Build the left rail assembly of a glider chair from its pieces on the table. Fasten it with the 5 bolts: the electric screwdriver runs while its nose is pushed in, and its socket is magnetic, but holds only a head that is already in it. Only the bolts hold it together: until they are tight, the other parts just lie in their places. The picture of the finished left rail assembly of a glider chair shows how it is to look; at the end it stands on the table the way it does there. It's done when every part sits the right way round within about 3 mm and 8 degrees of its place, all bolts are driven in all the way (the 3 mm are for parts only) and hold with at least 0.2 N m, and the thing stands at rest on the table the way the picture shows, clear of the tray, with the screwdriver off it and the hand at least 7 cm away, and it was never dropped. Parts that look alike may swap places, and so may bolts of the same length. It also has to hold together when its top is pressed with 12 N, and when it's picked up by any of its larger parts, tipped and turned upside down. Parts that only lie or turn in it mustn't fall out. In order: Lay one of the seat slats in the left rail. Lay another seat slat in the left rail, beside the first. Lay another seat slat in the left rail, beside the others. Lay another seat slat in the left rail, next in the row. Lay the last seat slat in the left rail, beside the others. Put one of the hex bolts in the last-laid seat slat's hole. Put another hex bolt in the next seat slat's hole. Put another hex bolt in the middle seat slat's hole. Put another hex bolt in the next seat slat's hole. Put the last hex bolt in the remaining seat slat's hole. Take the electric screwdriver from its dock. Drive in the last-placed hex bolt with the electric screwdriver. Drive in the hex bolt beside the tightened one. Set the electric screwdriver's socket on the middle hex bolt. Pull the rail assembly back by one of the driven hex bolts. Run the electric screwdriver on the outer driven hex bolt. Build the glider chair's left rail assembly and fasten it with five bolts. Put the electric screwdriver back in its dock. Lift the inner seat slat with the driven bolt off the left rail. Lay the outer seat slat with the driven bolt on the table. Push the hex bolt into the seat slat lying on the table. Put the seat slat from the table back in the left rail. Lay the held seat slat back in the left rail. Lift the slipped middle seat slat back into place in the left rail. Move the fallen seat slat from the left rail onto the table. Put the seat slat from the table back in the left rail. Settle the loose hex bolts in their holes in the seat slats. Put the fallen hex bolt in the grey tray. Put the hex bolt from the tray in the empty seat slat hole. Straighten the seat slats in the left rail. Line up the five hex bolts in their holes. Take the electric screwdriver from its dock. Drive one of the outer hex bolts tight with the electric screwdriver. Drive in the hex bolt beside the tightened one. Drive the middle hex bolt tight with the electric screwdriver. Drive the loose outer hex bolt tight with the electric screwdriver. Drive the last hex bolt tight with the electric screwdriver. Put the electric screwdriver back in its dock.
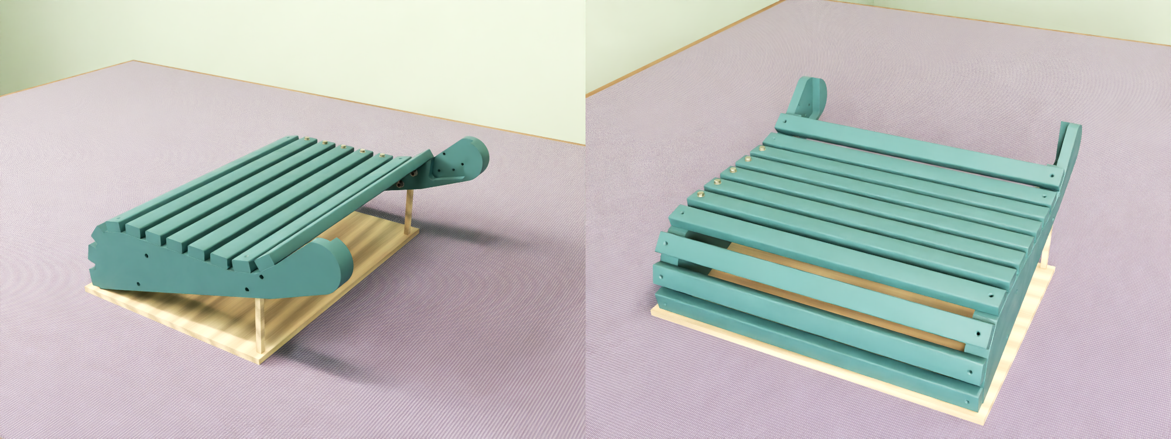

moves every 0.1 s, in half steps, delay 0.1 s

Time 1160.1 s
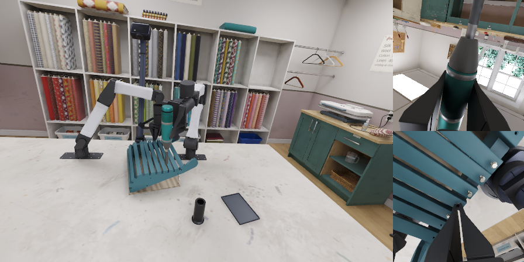C522 R447611488505599509407501538005 L473560391463518409593497462037

hold
hold
hold
hold
hold
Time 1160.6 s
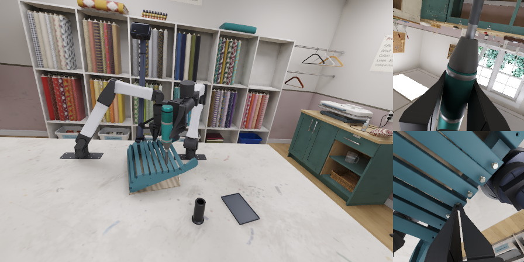C522 R447611488504599509407501536005 L473560391463518409593497462037

hold
hold
hold
hold
hold
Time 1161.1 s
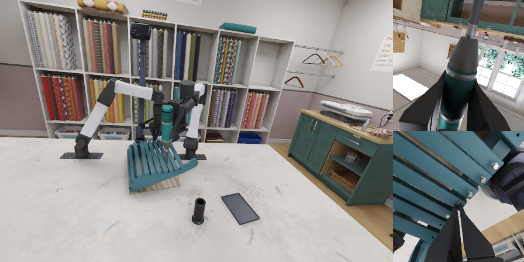C522 R447611488505599509407501536005 L473560391463518409593497462037

hold
hold
hold
hold
hold
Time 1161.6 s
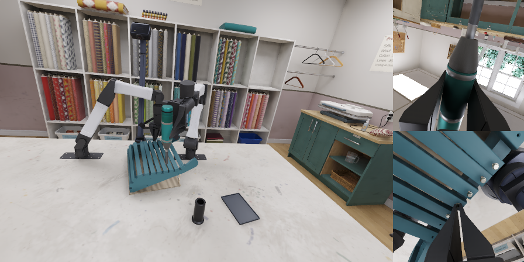C522 R447611488505599509407501536005 L473560391463518409593497462037

hold
hold
hold
hold
hold
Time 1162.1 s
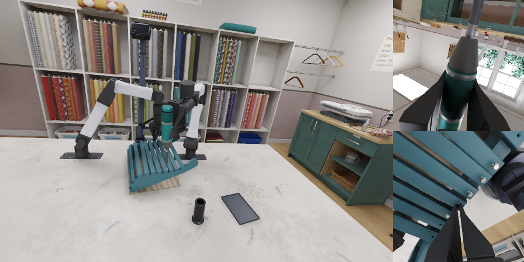C522 R447611488505599509406501535005 L473560391463518409593497462037

hold
hold
hold
hold
hold
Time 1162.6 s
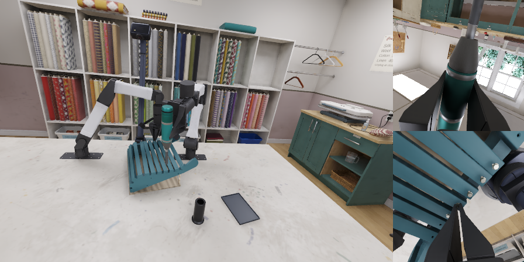C522 R447611488505599509406501535005 L473560391463518409593497462037

hold
hold
hold
hold
hold
